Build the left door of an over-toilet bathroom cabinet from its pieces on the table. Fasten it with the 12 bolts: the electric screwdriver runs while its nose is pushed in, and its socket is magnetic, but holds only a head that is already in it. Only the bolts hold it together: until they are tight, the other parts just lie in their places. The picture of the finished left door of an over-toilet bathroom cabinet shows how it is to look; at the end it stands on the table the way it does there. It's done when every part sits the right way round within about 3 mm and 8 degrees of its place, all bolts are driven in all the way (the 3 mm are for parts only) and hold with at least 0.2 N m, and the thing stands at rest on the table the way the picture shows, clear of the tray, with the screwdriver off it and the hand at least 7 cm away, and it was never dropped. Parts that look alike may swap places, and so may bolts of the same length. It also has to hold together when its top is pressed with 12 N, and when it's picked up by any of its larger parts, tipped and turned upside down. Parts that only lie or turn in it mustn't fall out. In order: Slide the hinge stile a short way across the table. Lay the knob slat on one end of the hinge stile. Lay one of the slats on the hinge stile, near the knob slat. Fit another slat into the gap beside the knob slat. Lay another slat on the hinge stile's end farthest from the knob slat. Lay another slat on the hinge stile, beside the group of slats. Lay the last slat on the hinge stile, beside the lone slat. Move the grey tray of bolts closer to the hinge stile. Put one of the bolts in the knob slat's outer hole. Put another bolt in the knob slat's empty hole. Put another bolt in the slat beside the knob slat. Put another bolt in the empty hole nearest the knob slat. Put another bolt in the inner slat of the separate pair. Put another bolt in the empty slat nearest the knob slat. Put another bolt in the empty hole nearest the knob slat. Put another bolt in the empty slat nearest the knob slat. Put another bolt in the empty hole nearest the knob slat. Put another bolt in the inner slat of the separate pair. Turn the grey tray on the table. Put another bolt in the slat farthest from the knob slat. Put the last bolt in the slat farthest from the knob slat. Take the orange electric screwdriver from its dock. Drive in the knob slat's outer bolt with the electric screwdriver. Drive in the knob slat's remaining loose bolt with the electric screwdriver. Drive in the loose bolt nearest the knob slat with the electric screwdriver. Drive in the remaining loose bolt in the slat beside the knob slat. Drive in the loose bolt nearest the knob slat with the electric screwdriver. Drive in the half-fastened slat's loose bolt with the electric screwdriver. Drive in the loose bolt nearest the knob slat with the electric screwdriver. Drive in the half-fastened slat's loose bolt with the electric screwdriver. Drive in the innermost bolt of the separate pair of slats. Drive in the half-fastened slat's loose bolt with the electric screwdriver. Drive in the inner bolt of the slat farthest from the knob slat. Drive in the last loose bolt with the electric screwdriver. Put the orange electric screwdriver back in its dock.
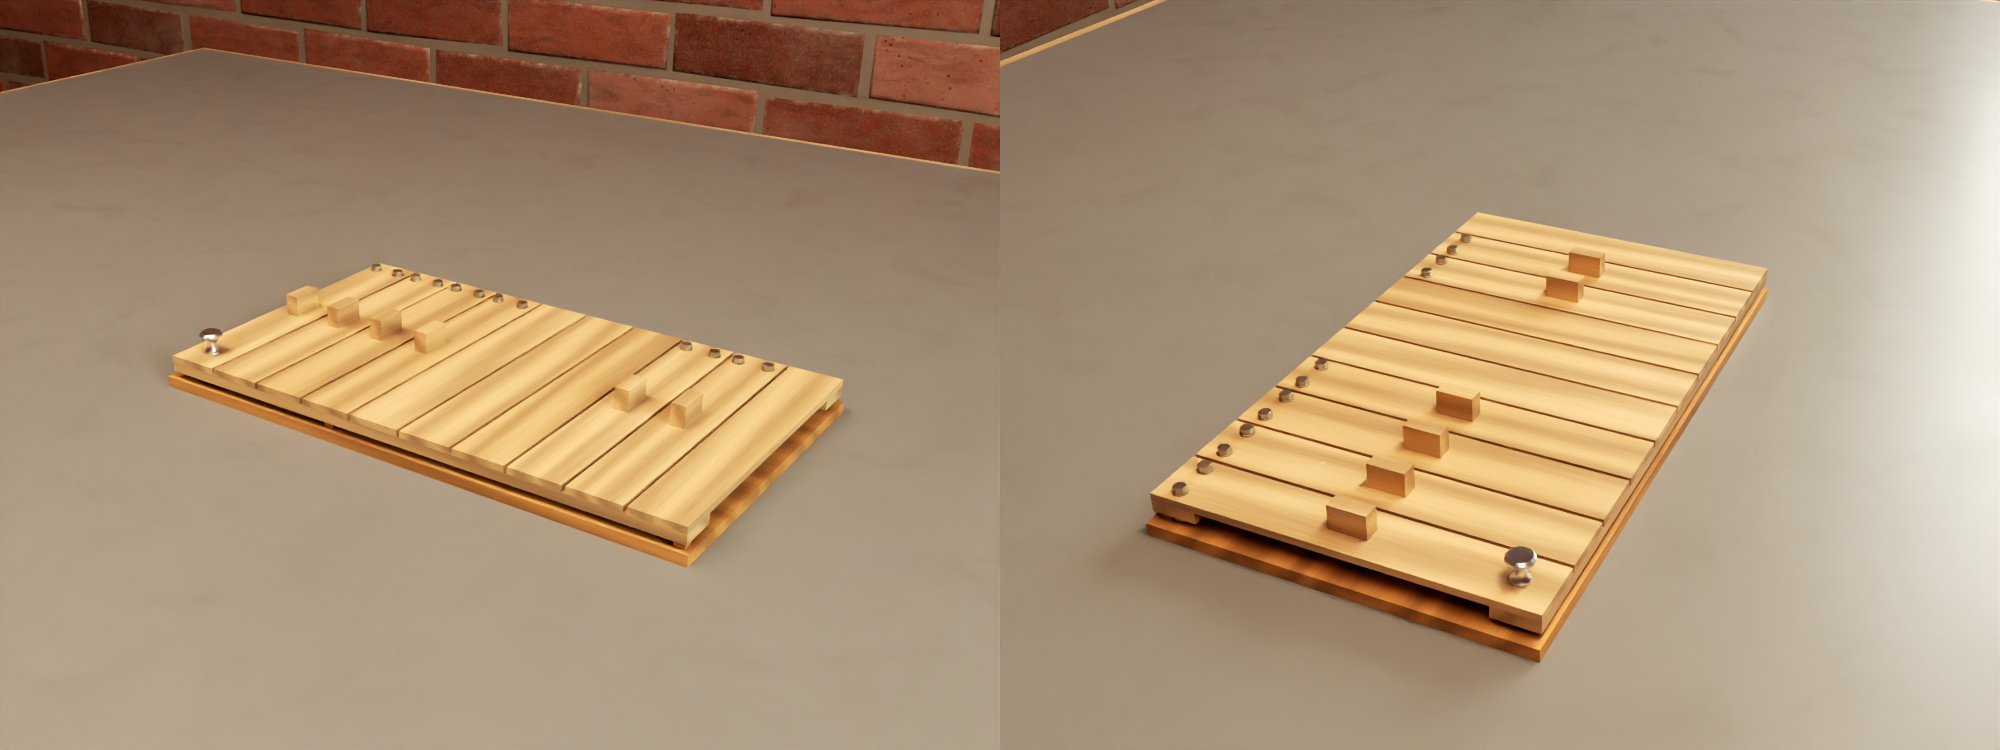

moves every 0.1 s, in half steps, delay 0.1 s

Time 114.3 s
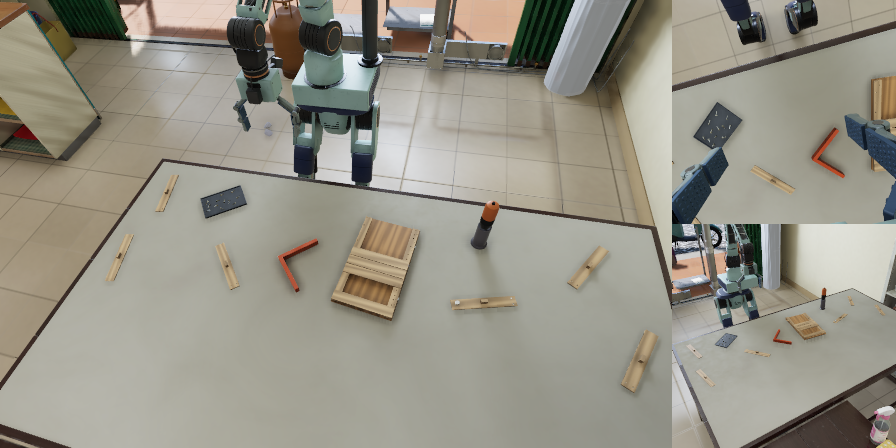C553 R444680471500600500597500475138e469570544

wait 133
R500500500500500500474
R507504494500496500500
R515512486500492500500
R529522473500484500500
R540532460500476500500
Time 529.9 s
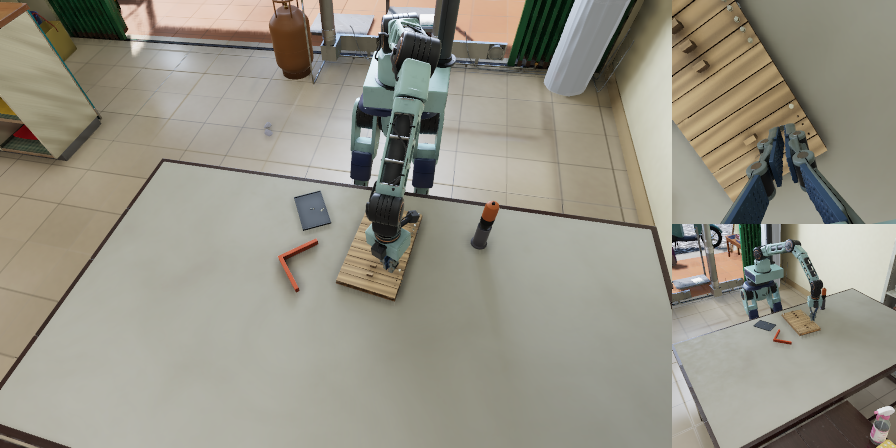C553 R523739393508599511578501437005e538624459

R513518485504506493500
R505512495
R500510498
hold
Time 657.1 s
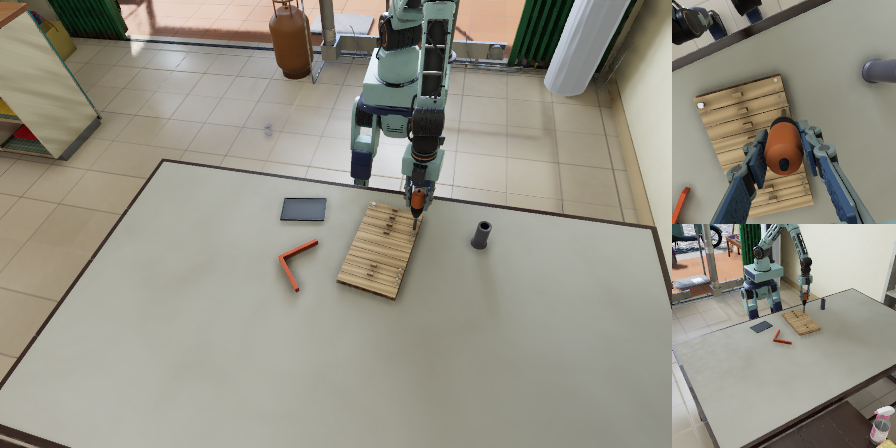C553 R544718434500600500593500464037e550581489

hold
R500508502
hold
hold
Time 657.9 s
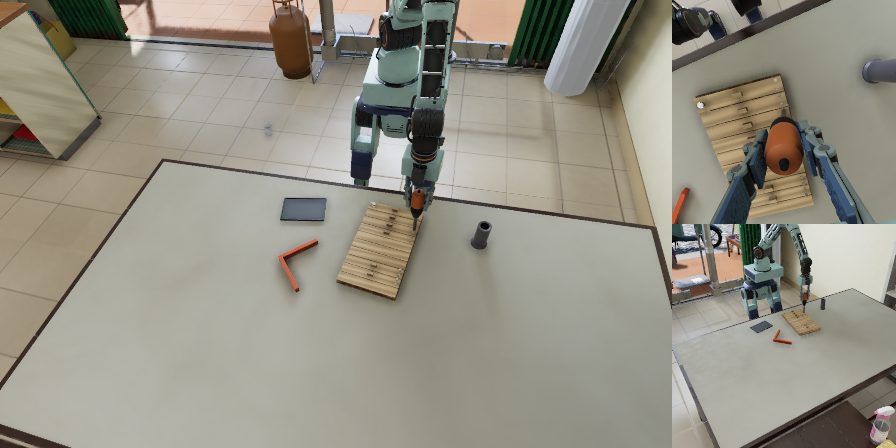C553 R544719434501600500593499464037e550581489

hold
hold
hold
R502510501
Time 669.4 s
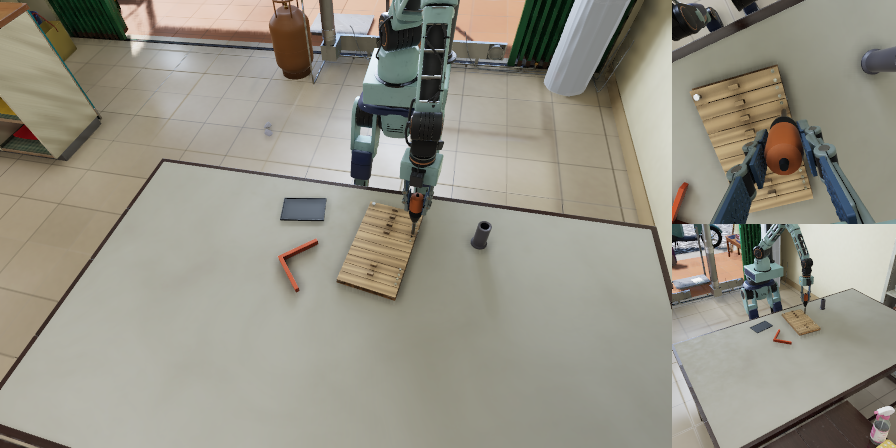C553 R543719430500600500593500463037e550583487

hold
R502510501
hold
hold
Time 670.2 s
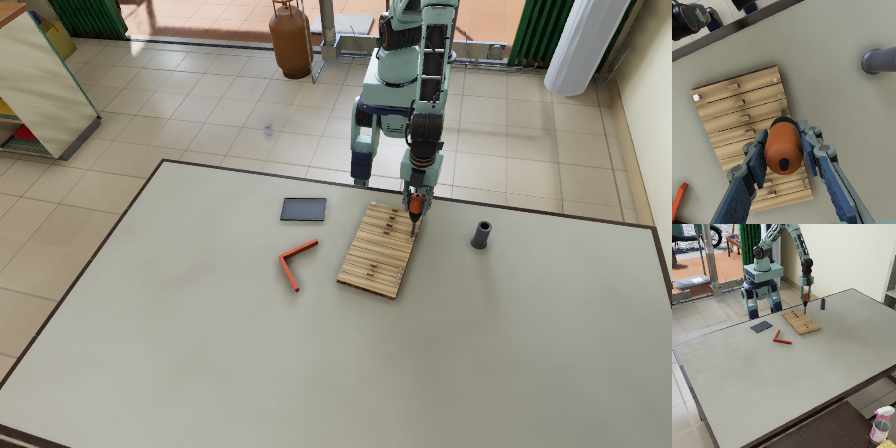C553 R543719430500600500593500463037e550583487

hold
hold
R503510503
hold
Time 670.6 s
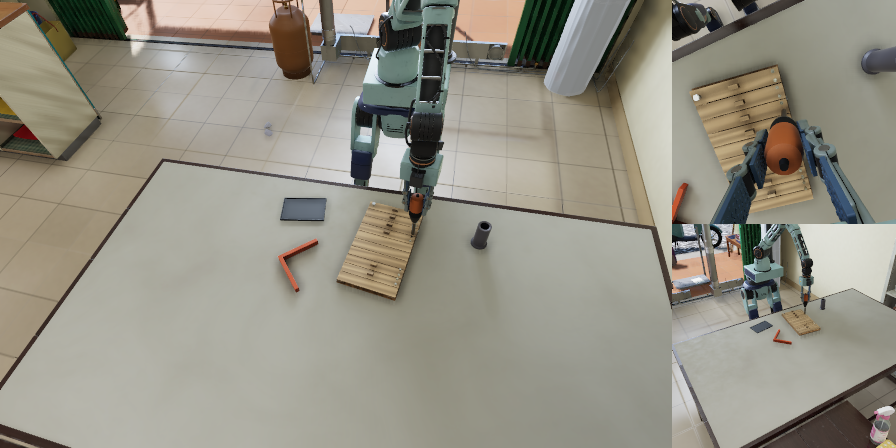C553 R543719430500600500593500463037e550583487

R502508501
hold
hold
hold
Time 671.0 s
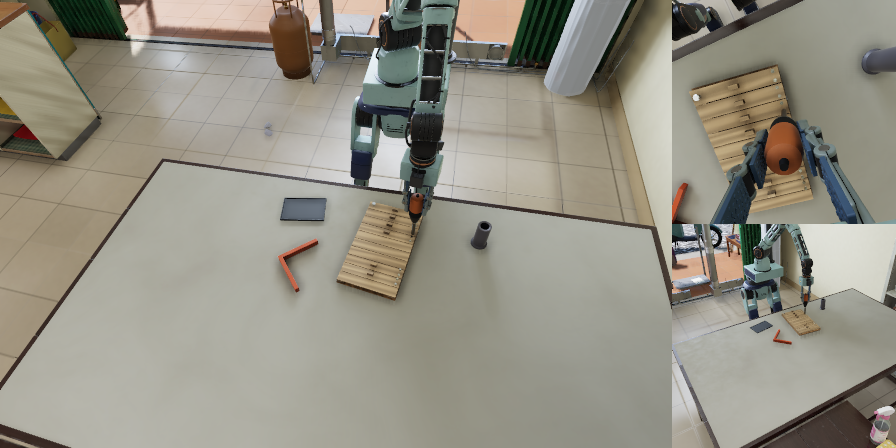C553 R543719430500600500593500463037e550583487

hold
hold
R500510502
hold
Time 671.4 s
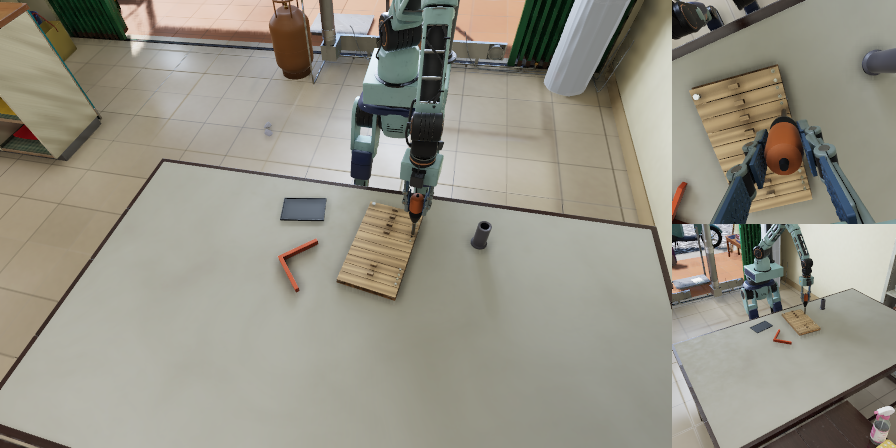C553 R543719430500600500593500464037e550583487

R503508503
hold
R502508501
hold
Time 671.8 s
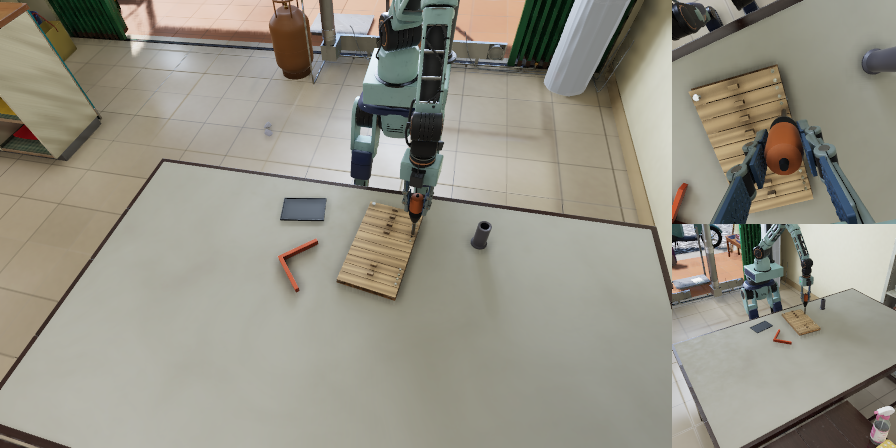C553 R543719430500600499593500463037e550583487

hold
hold
R503510503
hold
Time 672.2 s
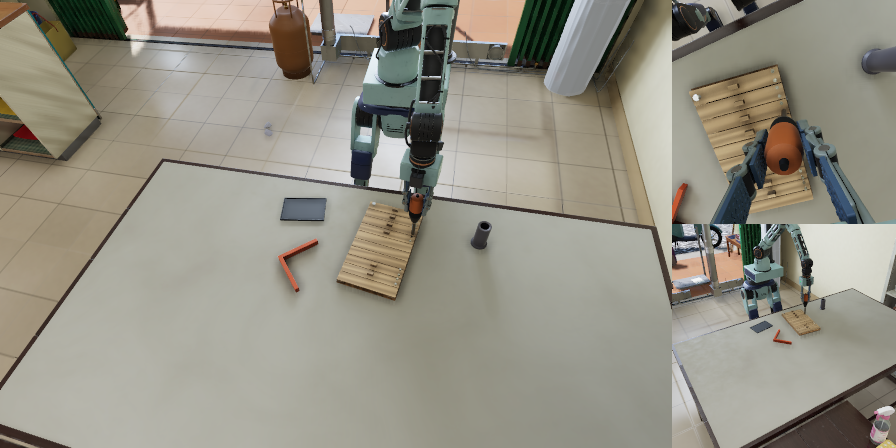C553 R543719430500600500593500463037e550583487

hold
hold
hold
hold
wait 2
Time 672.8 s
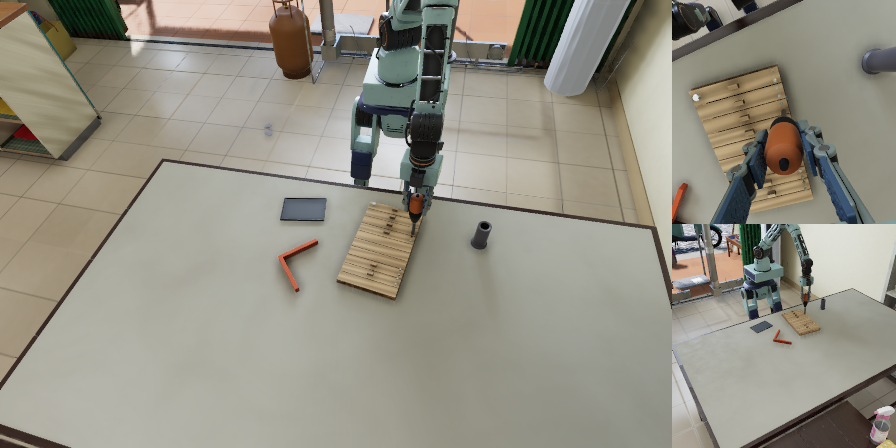C553 R543719430500600499593500463037e550583487

hold
R502508501
R506502501502500501500
R514496497503500505500
R525498494507500513500
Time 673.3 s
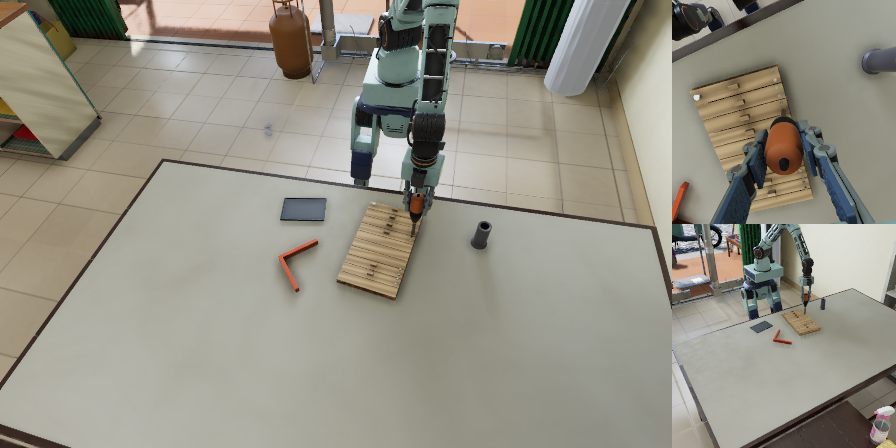C553 R544718430497600501593503463037e553583487

R533502490508500517500
R539504489509500521500
R539504491509500521500
R537506489509500522500
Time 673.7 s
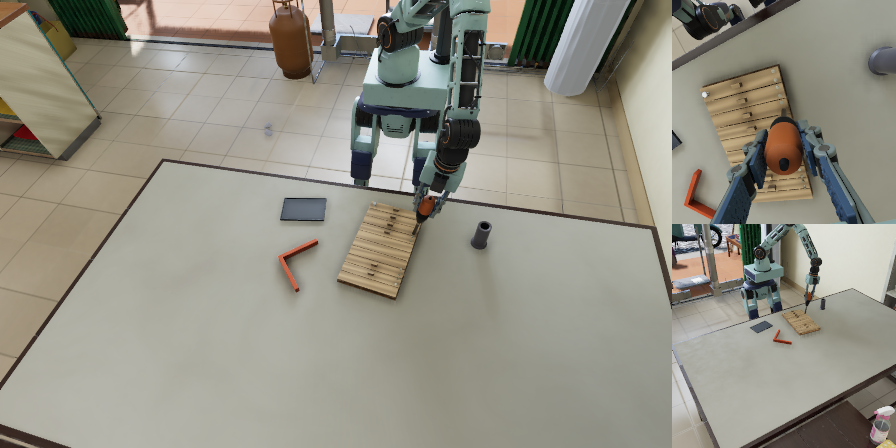C553 R550719427482598507591520464037e564588486

R532508486510500524500
R526508488509498522500
R519508492506498517500
R511502495502500510500
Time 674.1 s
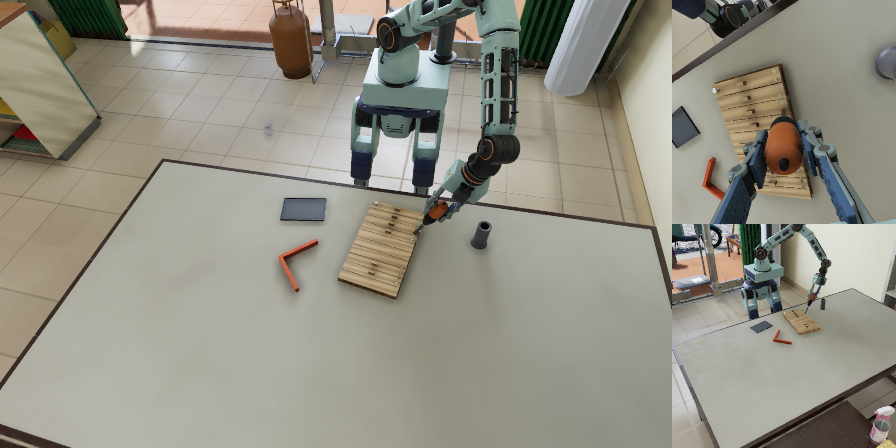C553 R557721425463592515585540467037e579601482

R506498499501500504500
R496490501500500498500
R491484504496500493500
R489482505496500493500
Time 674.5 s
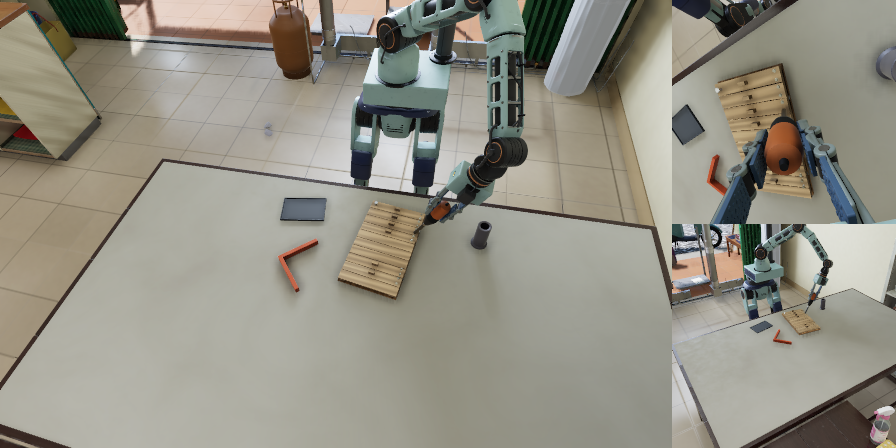C553 R557719425464592515586539466037e578599482

R492484502499500494500
R487486499496500491500
R475484500492500483500
R463484500490500474500
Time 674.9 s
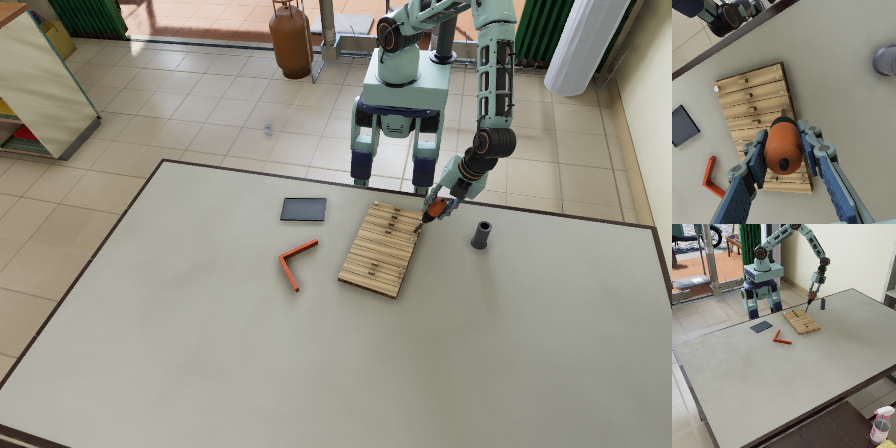C553 R553716425472595511589530465037e572593485

R457486500488500468500
R453490501490500467500
R455492502491498469500
R467494499491500479500
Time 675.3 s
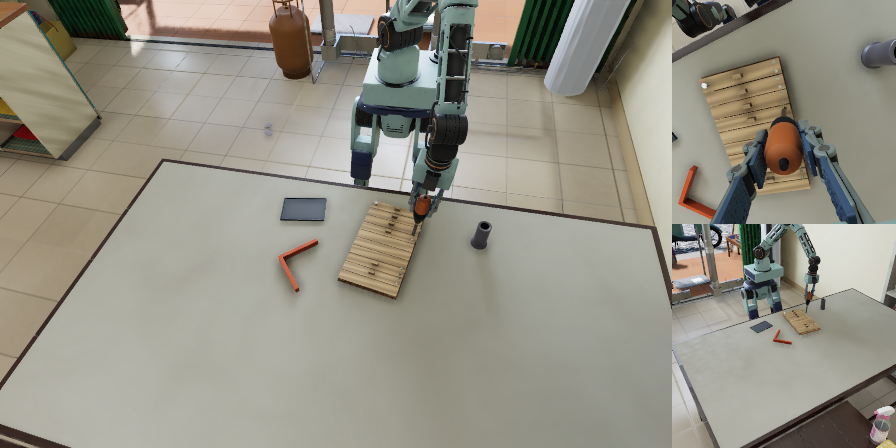C553 R544714425496600502593505464037e553584486

R481496498495500489500
R494498499499500494500
hold
hold
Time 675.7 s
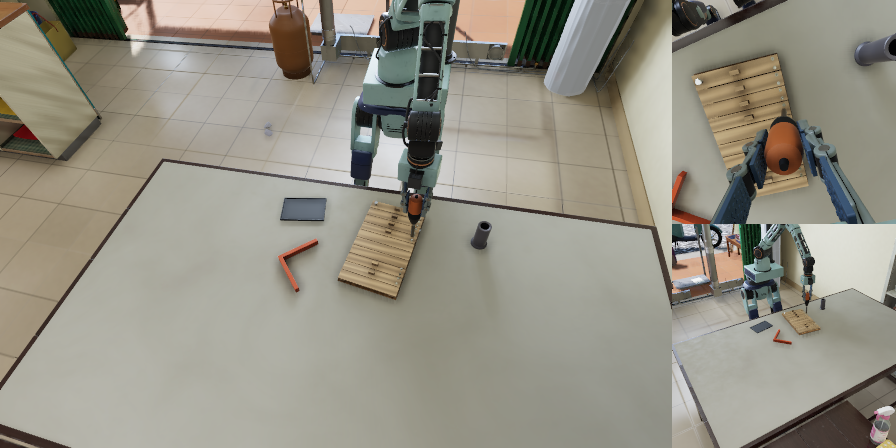C553 R541714425501600500593499464037e549583487

hold
hold
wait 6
R503500505
R509506512
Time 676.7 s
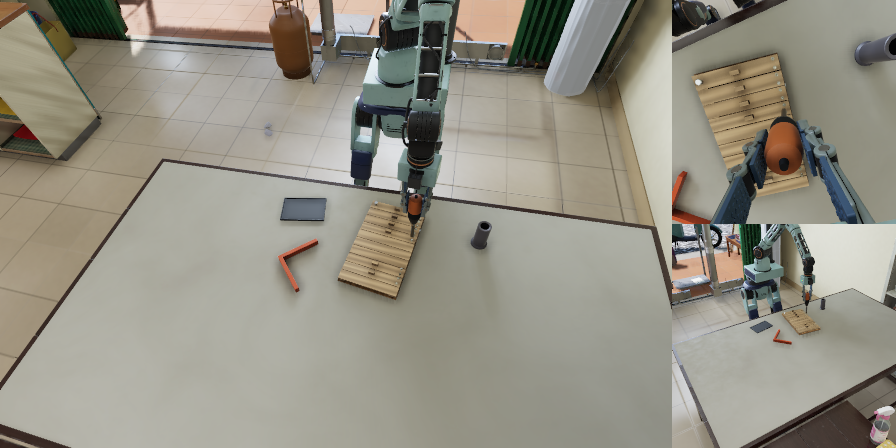C553 R541714425501600500593499464037e549583487

R511508514
R506508507
R500506500
R498506500
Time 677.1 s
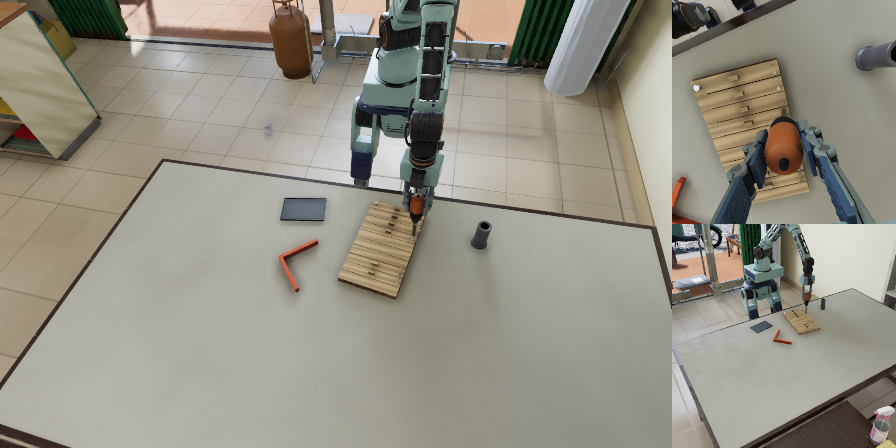C553 R543716427501600500593499464037e549583487

hold
hold
hold
R500498500
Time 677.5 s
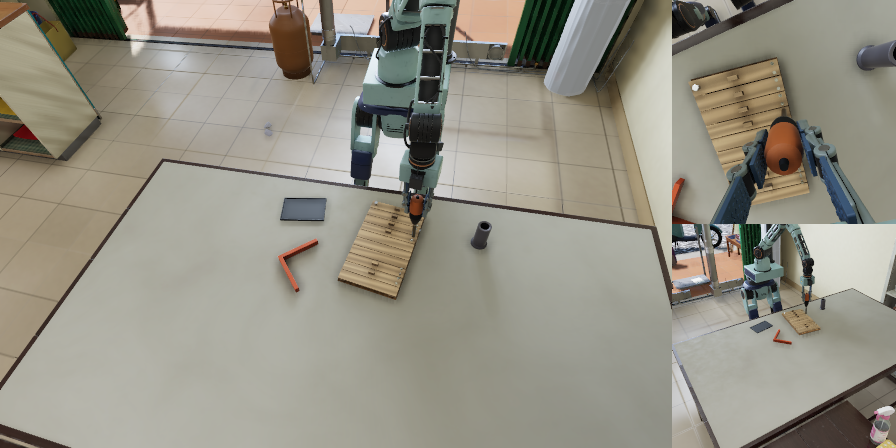C553 R543717427501600500593499464037e549583486

hold
hold
hold
R500502502
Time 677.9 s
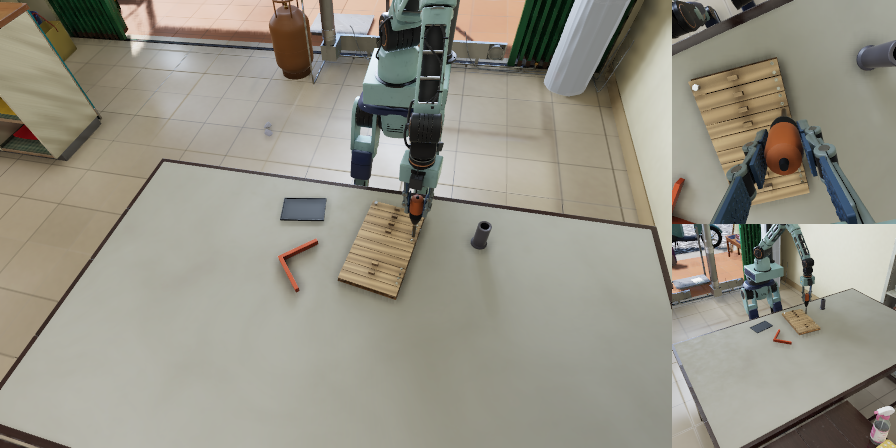C553 R543717427501600500593499464037e549583486

R500506502
R500510500
hold
hold
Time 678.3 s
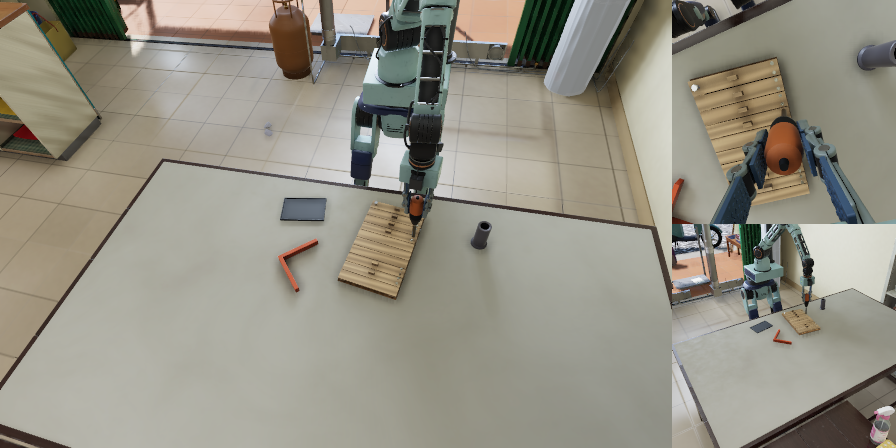C553 R543718427501600500593499464037e549583486

R500506502
R500508502
hold
hold
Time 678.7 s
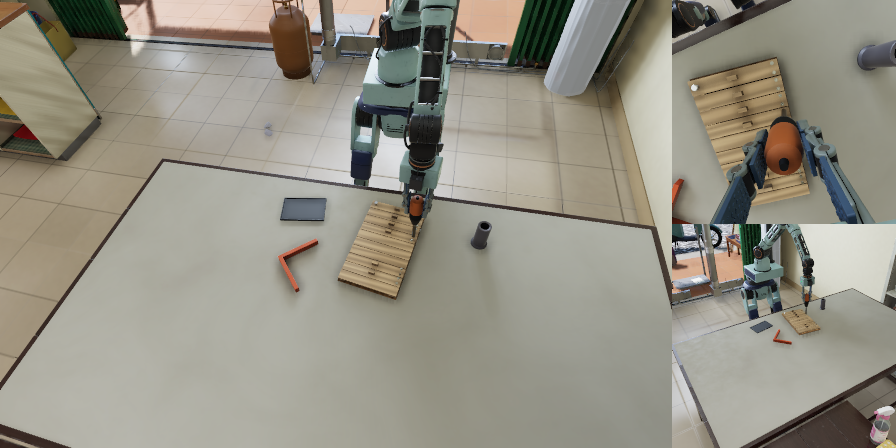C553 R543718427501600500593499464037e549584486

hold
R500508502
hold
R500508500
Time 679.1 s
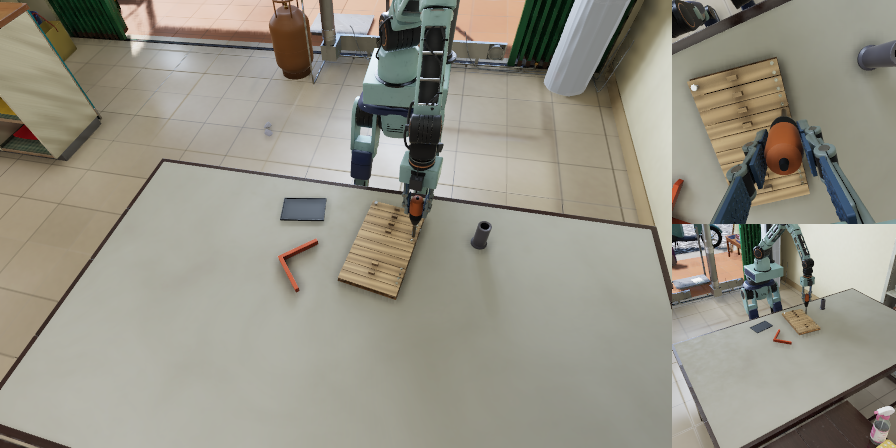C553 R543718427501600500593499464037e549584486

hold
hold
R500508502
hold
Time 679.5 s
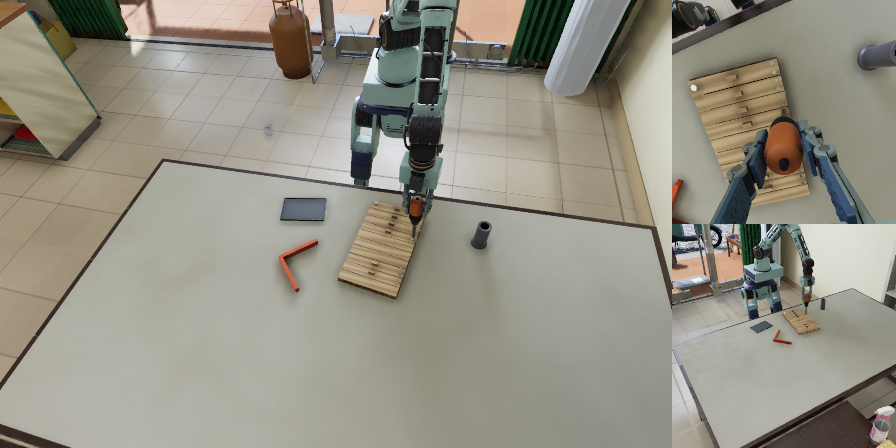C553 R543718427501600500593499464037e549584485

hold
R500508500
hold
R500508502
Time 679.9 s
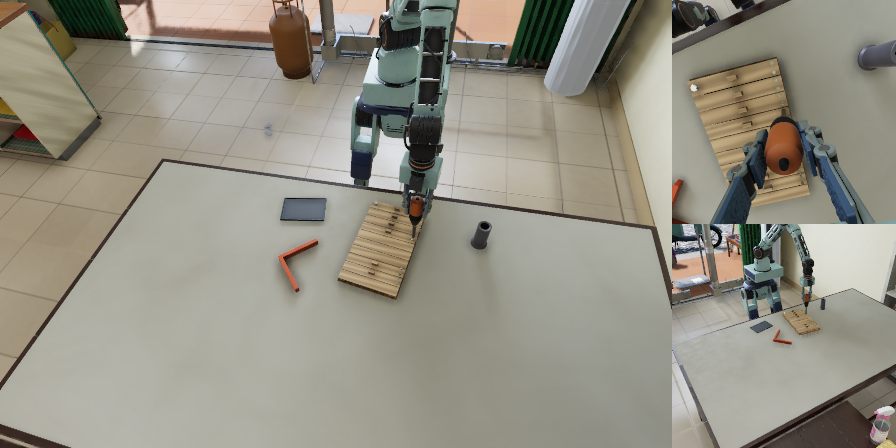C553 R543719427501600500593499464037e549584485

R500508502
hold
hold
R500510500
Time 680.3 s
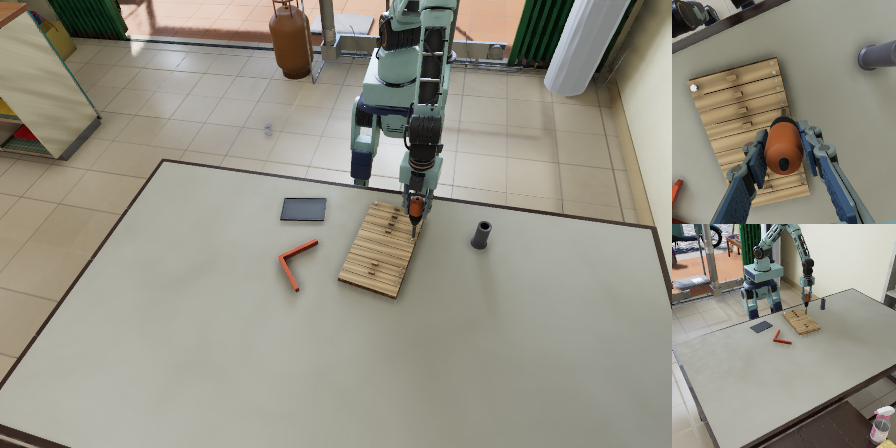C553 R543719427501600500593499464037e549584485

hold
R500508502
hold
hold
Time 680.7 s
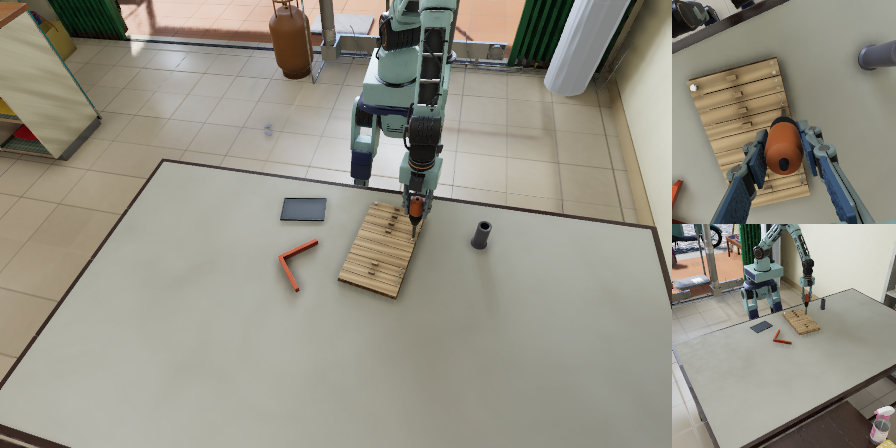C553 R543719427501600500593499464037e549584485

hold
R500508500
hold
R500510502
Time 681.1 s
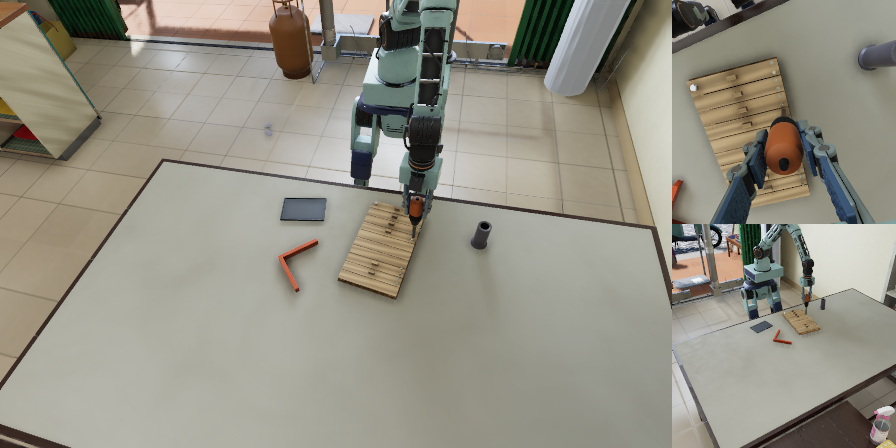C553 R543719427501600500593499464037e549584485

hold
hold
hold
hold
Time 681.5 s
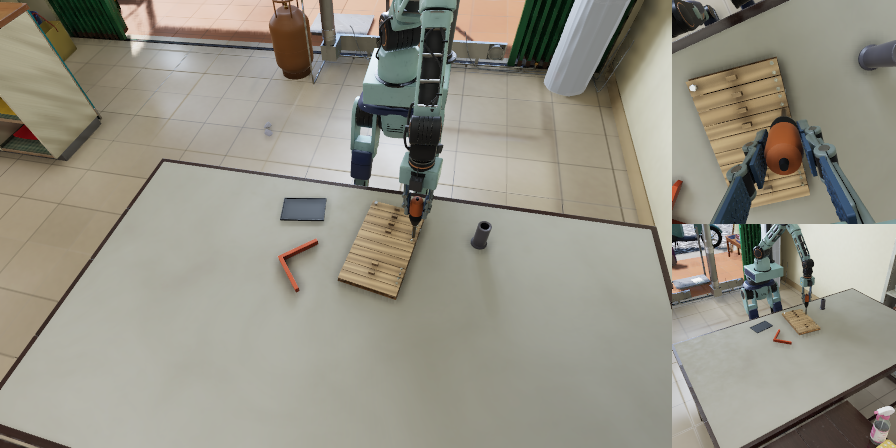C553 R543719427501600500593499464037e549584485

hold
hold
hold
R500510500
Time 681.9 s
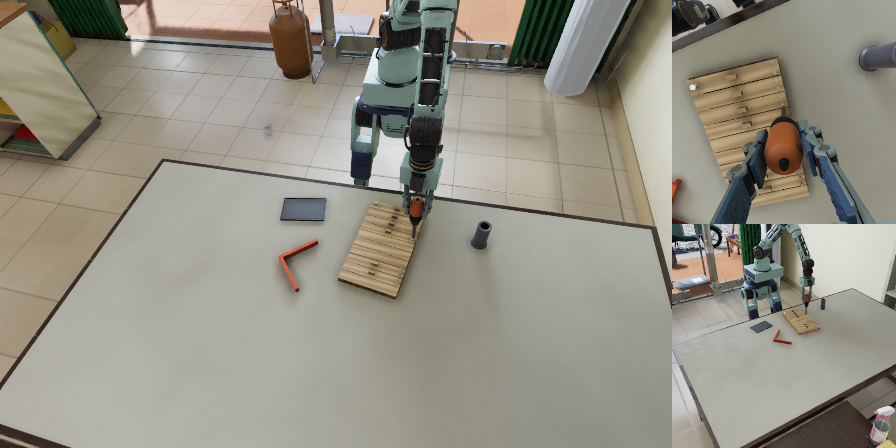C553 R543719427501600500594499465037e549584485

hold
hold
R500508502
hold
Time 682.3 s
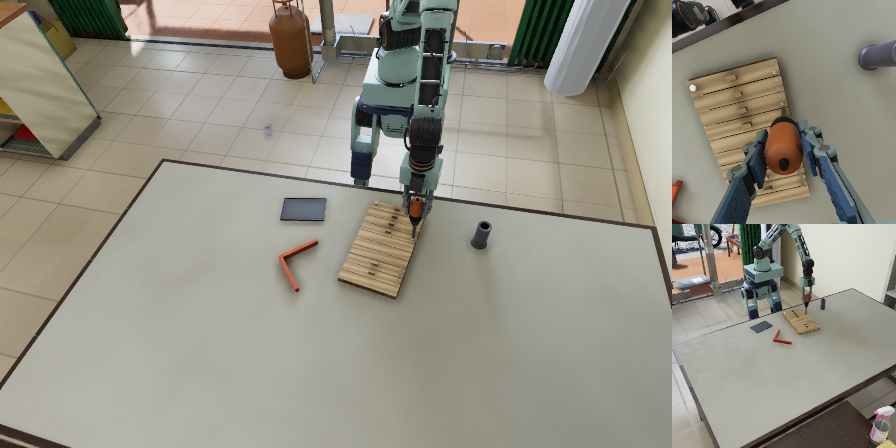C553 R543719427501600500593499464037e549584485

hold
hold
hold
hold
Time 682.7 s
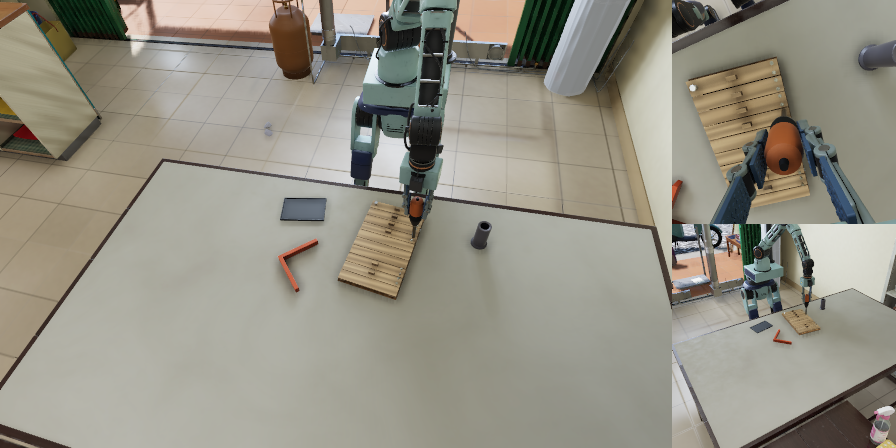C553 R543719427501600500593499464037e549584485

hold
hold
R502506500500500502500
R506498499501500506500
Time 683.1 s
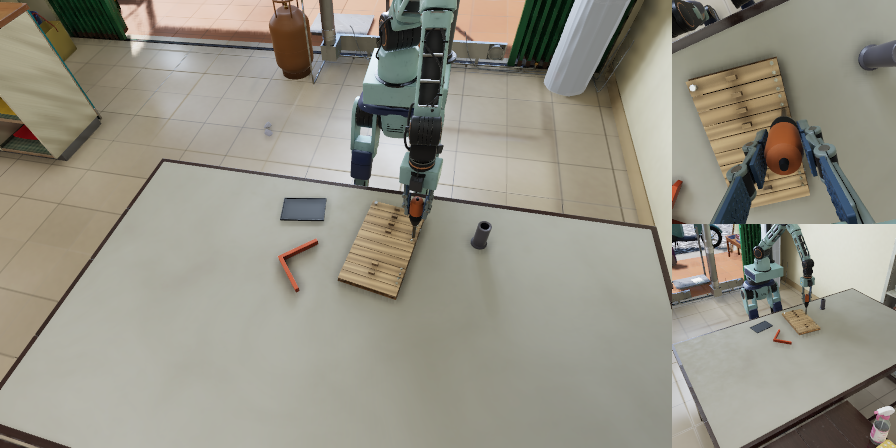C553 R543719427501600500593499464037e550584485

R513496495505500511500
R524502490508500517500
R532506486509500521500
R534508488509498522500
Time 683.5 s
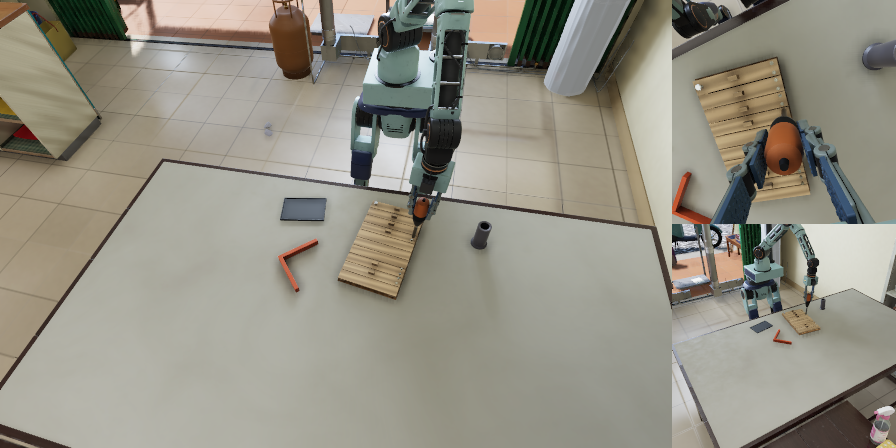C553 R547719425487599506592514464037e561589484

R534508488509498522500
R534510488508500525500
R533510490507500523500
R527510492506500517500
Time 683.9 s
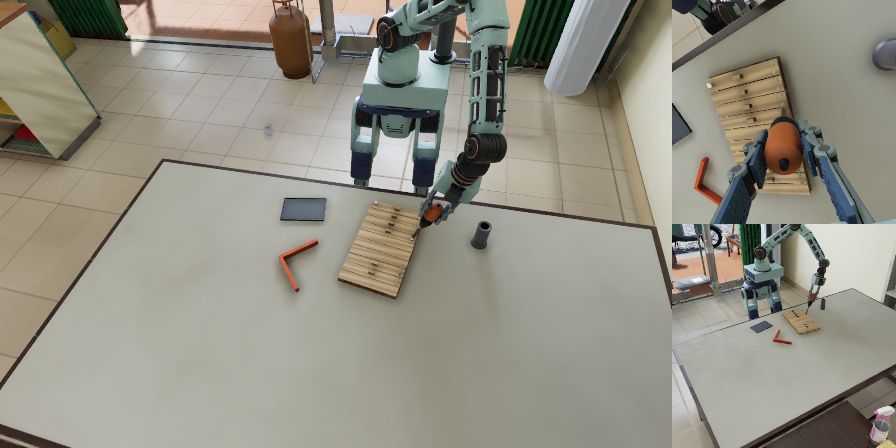C553 R554720423469594513588533466037e572597481

R519506494505500511500
R513502495503500503500
R504494499
R494486501499500494500
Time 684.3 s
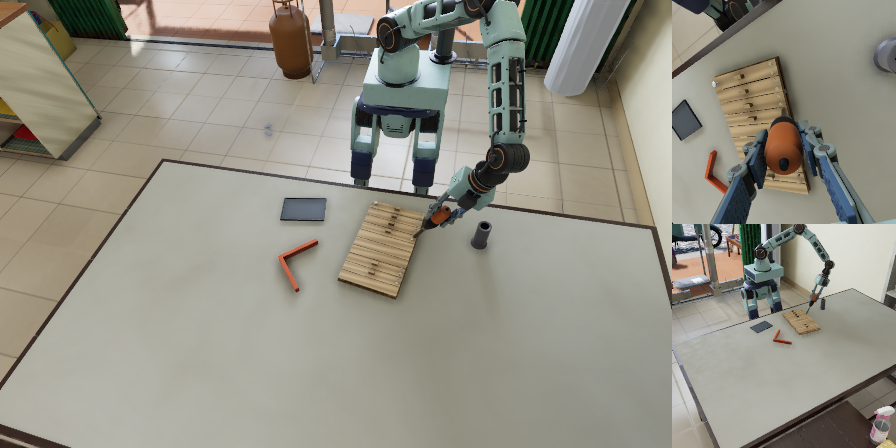C553 R557721421462591516585542468037e579604480

R490480502496500493500
R492482500496500493500
R487486499498500492500
R481486496495500487500
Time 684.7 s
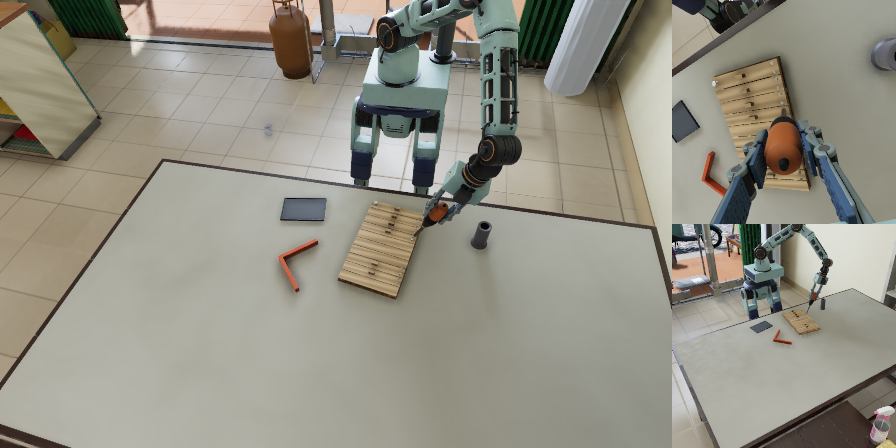C553 R555718422467593514587536467037e576599481

R469484497491500479500
R454482498487500470500
R451486499488502468500
R454492498489500470500
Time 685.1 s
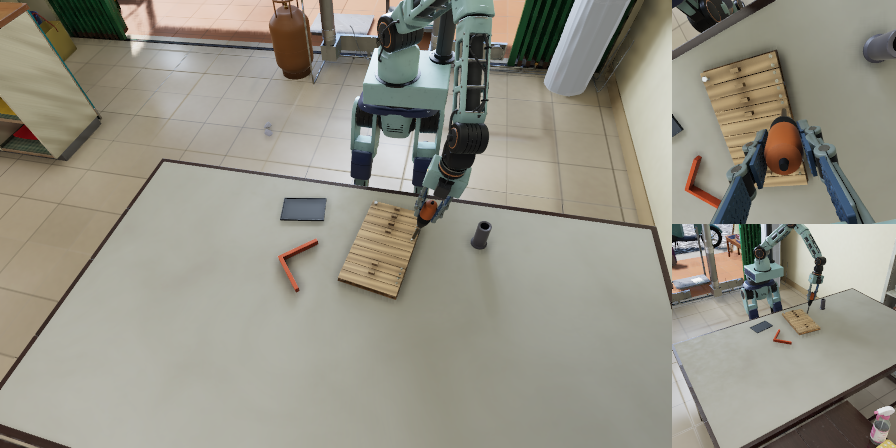C553 R547715421484599506592517464037e565591483

R465494498490500476500
R475496500492500485500
R487498499496500493500
R496498499
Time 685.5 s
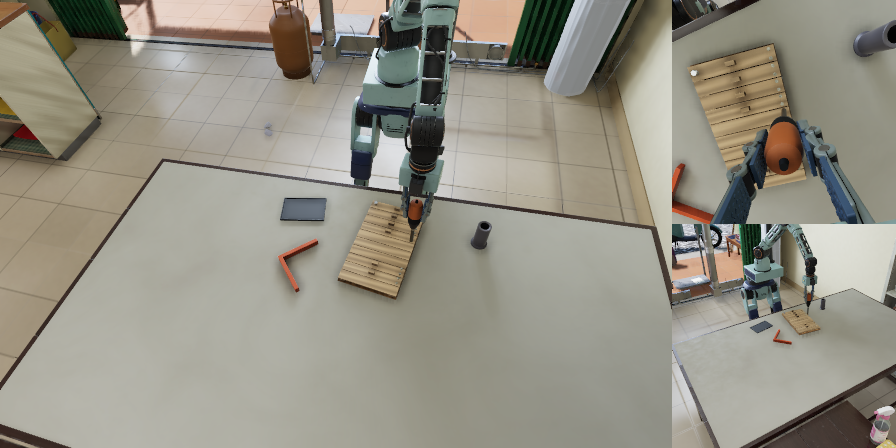C553 R540714421500600499593500464037e549585485

hold
hold
hold
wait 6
R501500504
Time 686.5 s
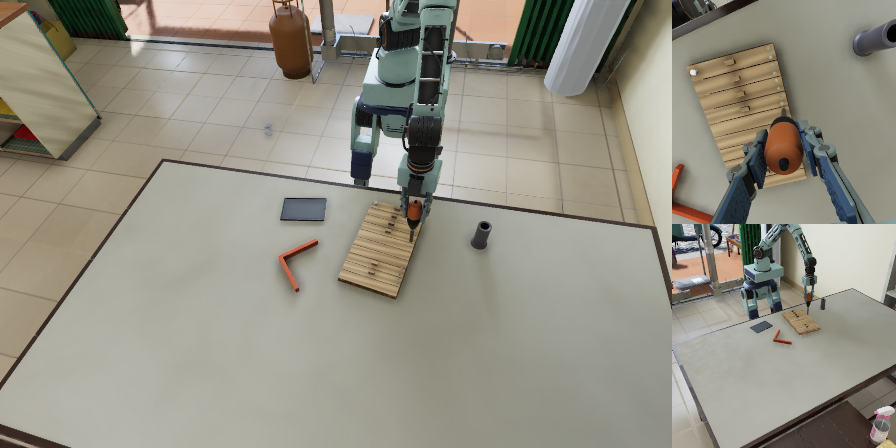C553 R540714421500600500593500464037e549585484

R506504515
R509508521
R506508515
R501506506
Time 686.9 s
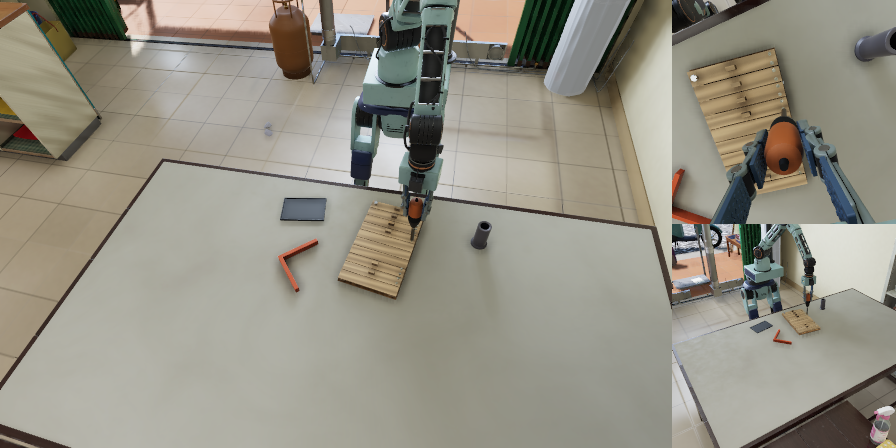C553 R541716424500600499593500464037e549584485

R500502498
R501500496
R501500496
R501500498
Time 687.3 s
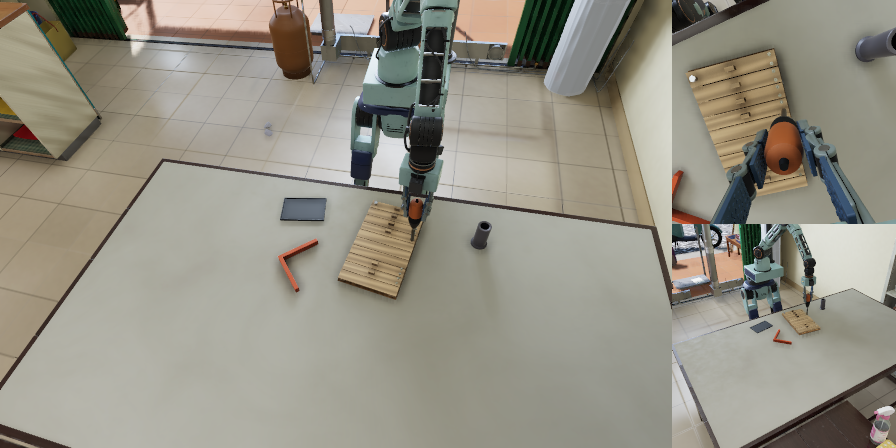C553 R541717423500600500593500464037e550585484

R500500500
R499500502498500499500
hold
hold
